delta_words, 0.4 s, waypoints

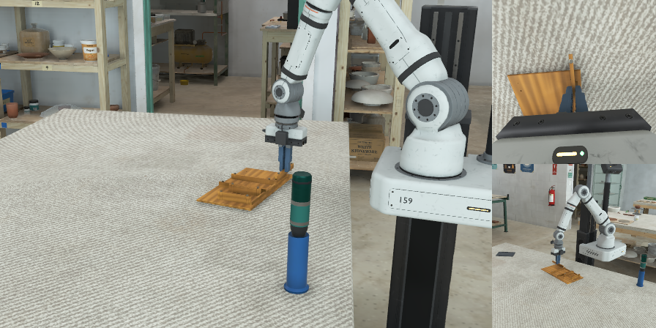R 120 537 1703, 0 100 0, 91 0 -41, 5. Base. Camera 1335, 0 30 95, 100 -1 0

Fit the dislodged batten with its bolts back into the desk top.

R left 10 up 21 away 4 ccw 14 open 1 B500500500
